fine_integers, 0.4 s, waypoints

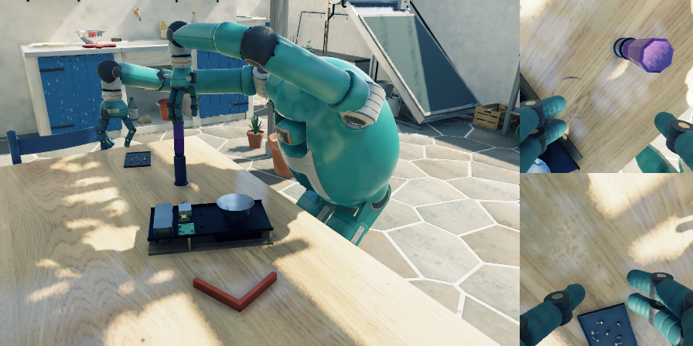R 612 -329 132, 0 0 -100, 84 -54 0, 36, tips 0 -27 146, 12 26 147, -12 26 147. L 449 -126 251, -1 0 -100, -79 -61 1, 77, tips 0 51 146, 12 -43 147, -12 -43 147. Base. Camera 892 1031 590, -48 -78 -39, -86 52 1
61241,-32904,13213,27585,15010,-42,3618,0,-2733,14587,1152,2597,14684,-1152,2594,14674,44947,-12613,25144,28115,-13853,-136,7741,0,5140,14595,1151,-4313,14698,-1152,-4309,14695,0,0,0

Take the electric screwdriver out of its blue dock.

61220,-32907,13239,27588,15015,-27,3567,0,-2728,14583,1152,2586,14677,-1151,2622,14669,44990,-19287,25056,28152,-13871,-15,6571,0,4737,14596,1152,-3813,14697,-1152,-3809,14695,1,0,0
